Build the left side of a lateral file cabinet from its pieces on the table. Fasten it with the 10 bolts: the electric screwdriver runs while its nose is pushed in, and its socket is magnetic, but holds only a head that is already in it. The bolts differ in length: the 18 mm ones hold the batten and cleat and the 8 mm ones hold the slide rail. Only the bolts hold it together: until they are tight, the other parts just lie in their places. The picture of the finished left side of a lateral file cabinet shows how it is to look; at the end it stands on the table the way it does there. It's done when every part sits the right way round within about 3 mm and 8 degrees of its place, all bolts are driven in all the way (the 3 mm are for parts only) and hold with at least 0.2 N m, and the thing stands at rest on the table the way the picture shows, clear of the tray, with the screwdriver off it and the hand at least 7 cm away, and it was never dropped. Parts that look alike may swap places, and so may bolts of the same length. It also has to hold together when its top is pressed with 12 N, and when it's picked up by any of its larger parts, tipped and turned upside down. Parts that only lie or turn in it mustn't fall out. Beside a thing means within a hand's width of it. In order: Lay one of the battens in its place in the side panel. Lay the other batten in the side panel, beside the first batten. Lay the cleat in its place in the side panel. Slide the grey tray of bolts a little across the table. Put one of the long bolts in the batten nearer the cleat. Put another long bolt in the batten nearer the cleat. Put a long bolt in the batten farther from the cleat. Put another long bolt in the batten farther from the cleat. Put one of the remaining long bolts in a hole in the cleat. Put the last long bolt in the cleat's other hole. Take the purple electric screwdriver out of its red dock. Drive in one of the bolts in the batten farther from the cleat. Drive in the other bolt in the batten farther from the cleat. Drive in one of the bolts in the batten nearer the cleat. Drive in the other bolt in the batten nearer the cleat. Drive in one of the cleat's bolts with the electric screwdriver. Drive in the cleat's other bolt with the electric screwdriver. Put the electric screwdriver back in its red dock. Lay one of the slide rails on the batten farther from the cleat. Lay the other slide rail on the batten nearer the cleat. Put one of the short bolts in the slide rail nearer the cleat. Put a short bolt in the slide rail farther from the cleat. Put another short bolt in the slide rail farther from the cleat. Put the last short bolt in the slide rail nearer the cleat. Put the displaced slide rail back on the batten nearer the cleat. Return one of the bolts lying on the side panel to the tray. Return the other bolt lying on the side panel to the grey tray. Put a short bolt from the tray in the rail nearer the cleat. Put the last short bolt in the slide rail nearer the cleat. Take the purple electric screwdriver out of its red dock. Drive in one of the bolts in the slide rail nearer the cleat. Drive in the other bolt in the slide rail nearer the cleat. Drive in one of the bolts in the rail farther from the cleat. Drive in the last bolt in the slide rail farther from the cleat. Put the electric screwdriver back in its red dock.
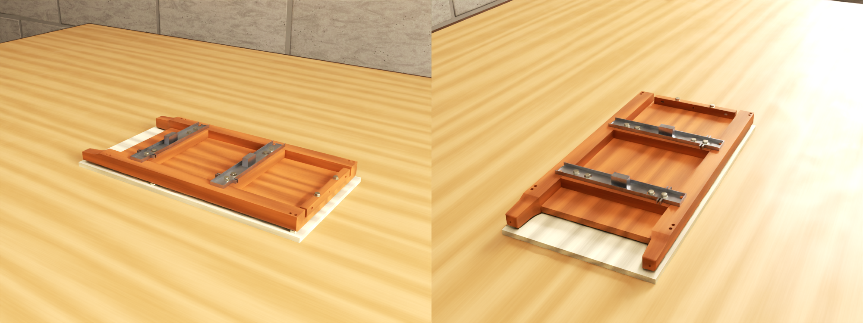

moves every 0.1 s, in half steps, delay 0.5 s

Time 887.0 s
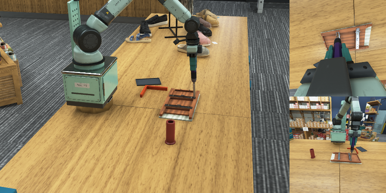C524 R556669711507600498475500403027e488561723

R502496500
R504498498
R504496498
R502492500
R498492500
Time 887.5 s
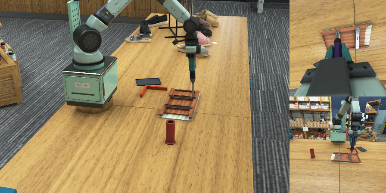C524 R555669712507600498475500403027e487560723

R492496502
R490498502
R492500502
R496502500
R498502500
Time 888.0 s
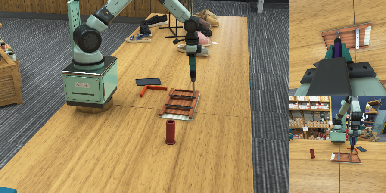C524 R555668711507600498475500403027e487560723

R498502500
R496502500
R496502502
R494502502
R492502502500500498500
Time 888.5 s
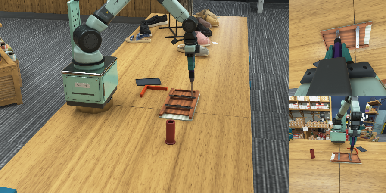C524 R554669712507600498475500403027e487560723

R488502500500500494500
R478506505498500486500
R468508509493500476500
R462510511491500470500
R460514511491502470500
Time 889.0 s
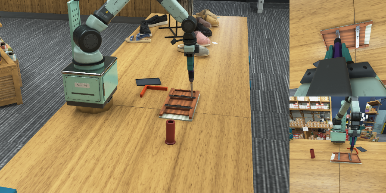C524 R552669712509600498475500403027e485559723

R466514509493500476500
R476512507495500484500
R488508502
hold
R512502496502500512500
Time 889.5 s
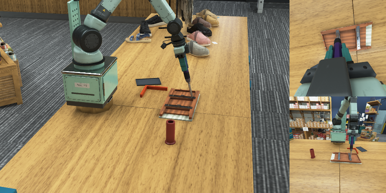C524 R544671714531595492474501403027e476551726

R530496491507500524500
R544490486509500534500
R551490484509500536500
R555494484509500534500
R553496484509500532500
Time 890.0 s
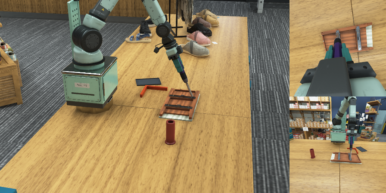C524 R542672715537593491475501403027e474550727

R538498489507500522500
R518502493502500510500
R504502500
hold
hold
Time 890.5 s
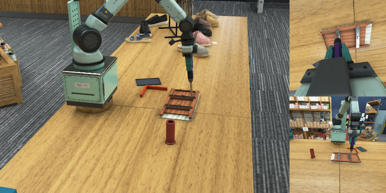C524 R554669711505600499474501403027e488561722

hold
hold
hold
R500506498
R500510498
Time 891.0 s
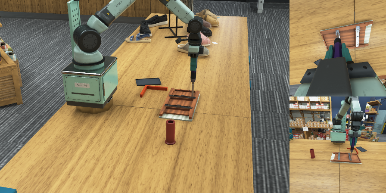C524 R556669711500600500474500403027e491563721

R500510500
hold
hold
hold
R502506502
